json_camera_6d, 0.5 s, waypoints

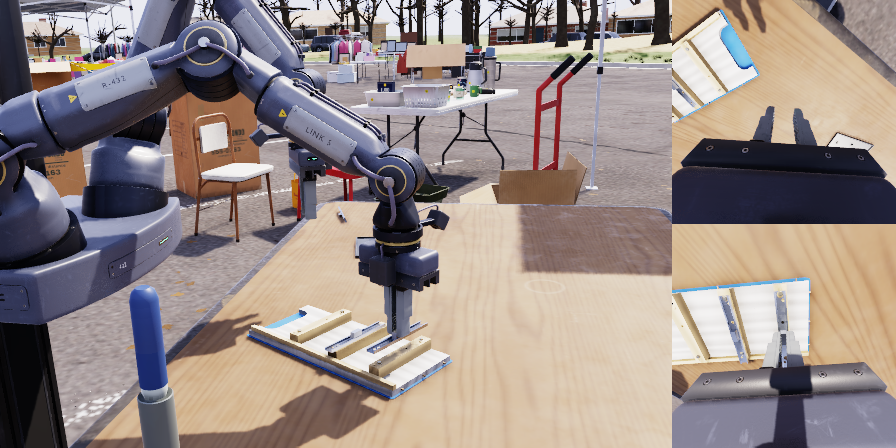R 91 149 946, 3 96 27, 72 16 -67, 7. L -51 -25 1214, 3 96 27, -24 -25 94, 26. Base. Camera 1231, -4 -96 -27
{"right": {"position": [0.091, 0.149, 0.946], "rotation": [0.692, -0.215, 0.689, 0.721, 0.162, -0.674], "gripper": 0.007}, "left": {"position": [-0.051, -0.025, 1.214], "rotation": [-0.970, 0.097, -0.222, -0.240, -0.251, 0.938], "gripper": 0.026}, "base": [0.000, 0.000, 0.000]}

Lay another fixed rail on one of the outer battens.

{"right": {"position": [0.091, 0.166, 0.951], "rotation": [0.692, -0.206, 0.692, 0.721, 0.162, -0.674], "gripper": 0.000}, "left": {"position": [-0.051, -0.025, 1.214], "rotation": [-0.970, 0.097, -0.222, -0.240, -0.251, 0.938], "gripper": 0.026}, "base": [0.000, 0.000, 0.000]}
